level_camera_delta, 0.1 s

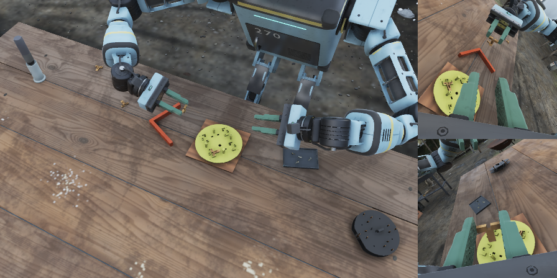R -107 883 751, 88 21 -43, -47 27 -84, 29. L 115 825 637, -84 34 41, 23 -47 85, 22. Base. Camera 1068, -2 82 58, 100 3 0

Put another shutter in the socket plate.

R542486474499501481471 L500501500500500500500 B500500500
